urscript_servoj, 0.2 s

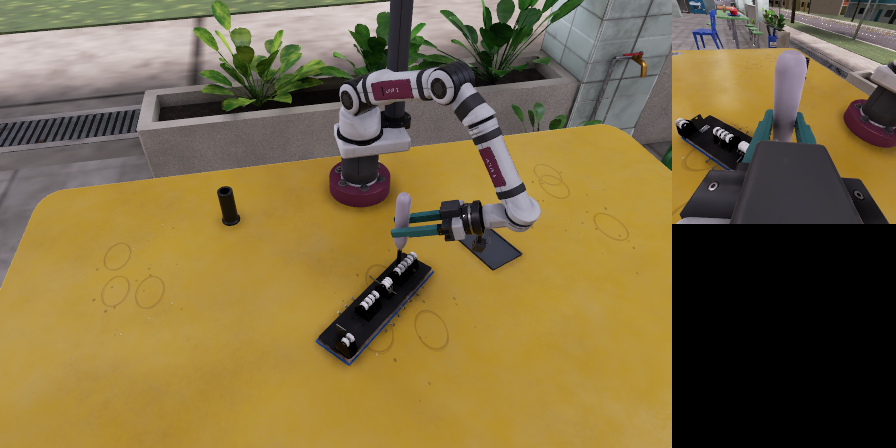R joints -27 58 80 -86 131 106, 334 11 155, -39 -86 -34, -91 41 0, 30. Camera 1053 -237 860, -73 11 -68, 18 98 -2
servoj([-0.4752, 1.0122, 1.3896, -1.4950, 2.2944, 1.8554])
rq_move(160)

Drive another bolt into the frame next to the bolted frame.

servoj([-0.4754, 1.0142, 1.3915, -1.4891, 2.2853, 1.8664])
rq_move(255)
